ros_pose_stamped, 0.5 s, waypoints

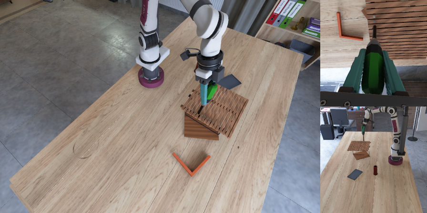R 390 -160 302, 29 -5 -96, 17 99 0, 31. Camera 410 -489 725, -28 41 -87, 82 57 0
pose: {position: {x: 0.3901, y: -0.1605, z: 0.3022}, orientation: {x: 0.085, y: 0.985, z: -0.012, w: 0.148}}
gripper: {position: 0.0307}

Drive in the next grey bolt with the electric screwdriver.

pose: {position: {x: 0.3902, y: -0.1607, z: 0.2973}, orientation: {x: 0.086, y: 0.986, z: -0.010, w: 0.146}}
gripper: {position: 0.0002}
